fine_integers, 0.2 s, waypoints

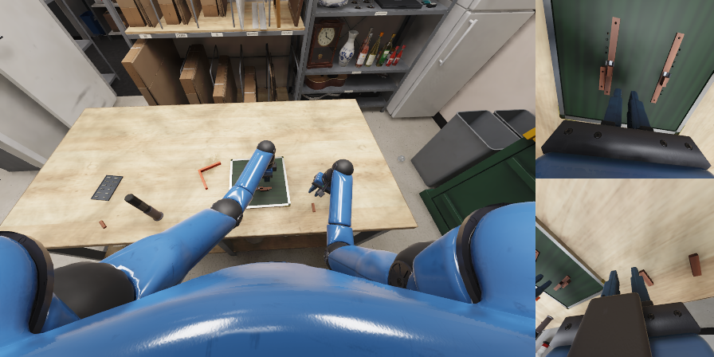R 482 -251 67, 6 27 -96, -47 -84 -27, 24. L 578 -25 59, 0 0 -100, 100 3 0, 15. Base. Camera 98 -4 848, 52 -3 -86, -6 -100 0
48216,-25146,6712,-27705,7059,61,2381,57833,-2548,5936,-21927,-22489,98,1485,0,0,0

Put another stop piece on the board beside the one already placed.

45696,-26430,5501,-29832,4729,-208,2381,57836,-2515,5923,-22053,-22435,-89,1485,0,54,4
